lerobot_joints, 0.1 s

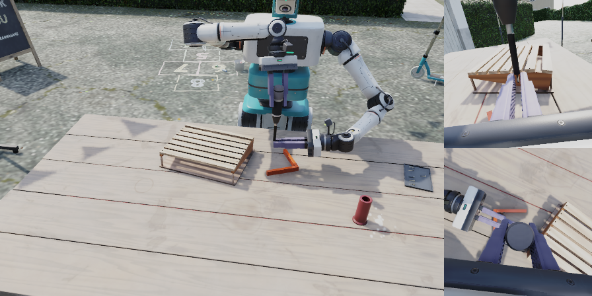R joints 108 19 -84 107 -89 90 -106, 439 2 277, 33 10 -94, 26 -96 -1, 36. L joints 31 41 -52 90 -43 53 -94, 435 11 101, 0 -99 -11, -100 0 0, 10. Torso joints 320. Base. Camera 1634 -20 875, -82 -13 -56, -15 99 0
{"right_j1.pos": 108.4, "right_j2.pos": 18.5, "right_j3.pos": -84.0, "right_j4.pos": 106.6, "right_j5.pos": -89.3, "right_j6.pos": 90.3, "right_j7.pos": -106.2, "right_grip.pos": 28, "left_j1.pos": 31.1, "left_j2.pos": 40.8, "left_j3.pos": -51.8, "left_j4.pos": 89.7, "left_j5.pos": -43.5, "left_j6.pos": 52.6, "left_j7.pos": -94.2, "left_grip.pos": 8, "t1.pos": 320.1, "forward.pos": 0.0, "left.pos": 0.0, "turn_left.pos": 0.0}

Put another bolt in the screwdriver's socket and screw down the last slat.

{"right_j1.pos": 109.7, "right_j2.pos": 18.8, "right_j3.pos": -82.9, "right_j4.pos": 105.8, "right_j5.pos": -87.9, "right_j6.pos": 91.8, "right_j7.pos": -106.8, "right_grip.pos": 16, "left_j1.pos": 30.6, "left_j2.pos": 42.8, "left_j3.pos": -50.9, "left_j4.pos": 89.9, "left_j5.pos": -42.6, "left_j6.pos": 54.0, "left_j7.pos": -94.1, "left_grip.pos": 8, "t1.pos": 320.3, "forward.pos": -0.1, "left.pos": 0.0, "turn_left.pos": 0.0}
